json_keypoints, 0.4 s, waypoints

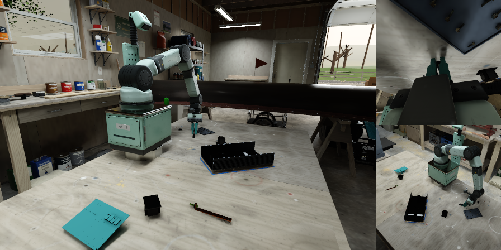R 118 393 18, 12 -36 -92, 95 30 0, 11. Camera 613 -800 418, -40 88 -26, 91 42 1
{"arm": {"points": [103.4, 436.4, 128.9, 103.2, 388.1, 18.0, 132.7, 397.5, 18.1]}}

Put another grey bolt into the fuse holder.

{"arm": {"points": [102.3, 436.9, 162.7, 99.7, 387.9, 51.8, 134.0, 398.9, 52.0]}}
